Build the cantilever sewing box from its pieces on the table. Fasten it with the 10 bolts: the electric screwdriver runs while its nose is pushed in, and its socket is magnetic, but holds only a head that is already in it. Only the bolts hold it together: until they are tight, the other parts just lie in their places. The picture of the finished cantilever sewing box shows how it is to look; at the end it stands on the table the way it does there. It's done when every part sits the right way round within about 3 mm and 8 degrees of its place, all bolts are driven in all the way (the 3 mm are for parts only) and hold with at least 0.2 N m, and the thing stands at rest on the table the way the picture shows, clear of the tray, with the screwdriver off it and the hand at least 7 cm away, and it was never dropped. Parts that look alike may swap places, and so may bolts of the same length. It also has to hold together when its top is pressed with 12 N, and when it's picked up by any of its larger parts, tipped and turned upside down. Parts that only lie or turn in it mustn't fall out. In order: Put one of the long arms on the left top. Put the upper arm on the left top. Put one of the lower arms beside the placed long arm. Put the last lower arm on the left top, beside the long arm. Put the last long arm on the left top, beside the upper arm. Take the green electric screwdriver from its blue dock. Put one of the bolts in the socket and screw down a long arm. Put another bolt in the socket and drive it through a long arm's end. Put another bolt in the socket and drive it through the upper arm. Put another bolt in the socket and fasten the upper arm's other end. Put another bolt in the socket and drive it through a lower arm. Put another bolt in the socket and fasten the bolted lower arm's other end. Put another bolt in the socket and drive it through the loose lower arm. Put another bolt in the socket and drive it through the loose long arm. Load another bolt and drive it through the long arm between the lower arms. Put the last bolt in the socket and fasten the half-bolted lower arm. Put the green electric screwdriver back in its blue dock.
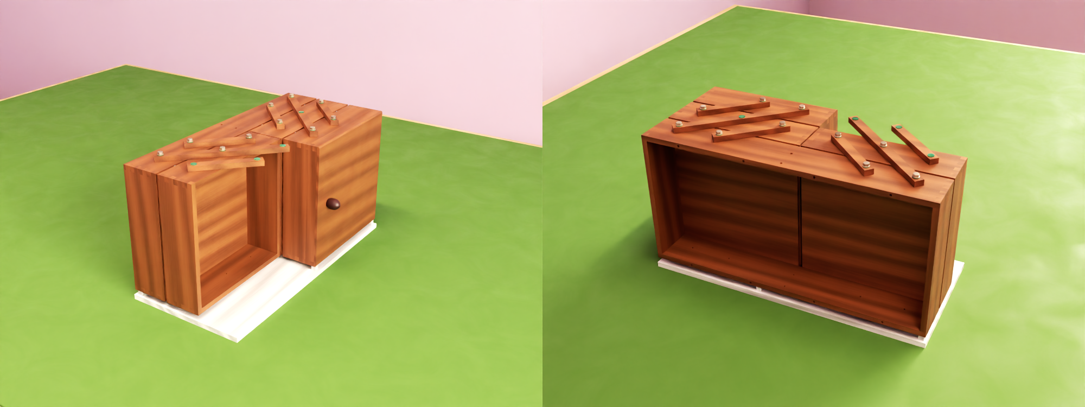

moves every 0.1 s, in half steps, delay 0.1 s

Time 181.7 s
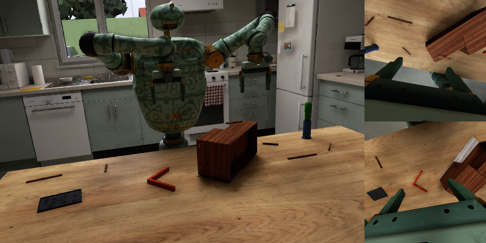C516 R482560532498600496598502518110e410497534 L577560556499600498402499482110e607483619

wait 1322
R494502500500502500460
R468512500500510500460
R437524497500518500460 L499498502
R410532496500524500460
R398534496500526500464 L497498501
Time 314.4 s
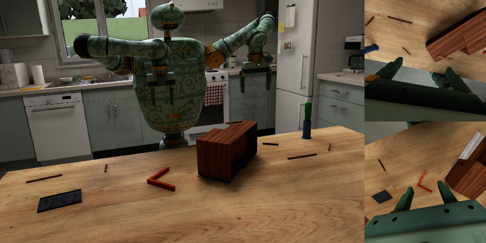C516 R473564531498600496600502510047e403498535 L577560556499600498402499482110e607483619

R396534496500528500500
R398534496500528500500
R399534497499528502500
R400534495499528502500
R401534493501528503500
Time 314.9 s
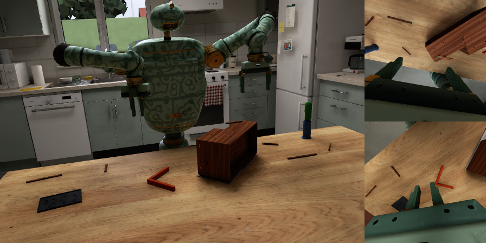C516 R447573530498600497599502485025e378505544 L577560556499600498402499482110e607483619

R399536492502528501500
R398536494500528500500
R398536496499528502500
R399536497499530502500
R402536496499530502500
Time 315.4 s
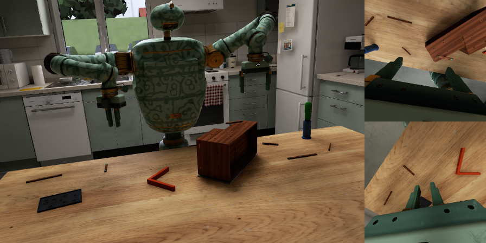C516 R420582528497600498592502460025e359514561 L577560556499600498402499482110e607483619

R400536495499528502500
R398538494499528502500
R396536494499528502500
R398534494499528502500
R398534496499528502500
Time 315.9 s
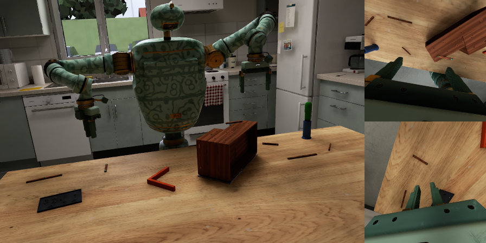C516 R394592527497600499578502438025e348522580 L577560556499600498402499482110e607483619

R396534495499528502500
R396536495500528500500
R399536492500528500500
R399538492499528502500
R401538493499528502500e498510512
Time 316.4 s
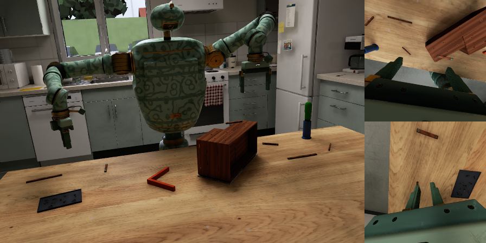C516 R368602526497600500561502420025e345525591 L577560556499600498402499482110e607483619

R399538492499528502500
R401542491499528502500
R416554492499526502500
R437566493499520502500e511494457
R464562494499514502500
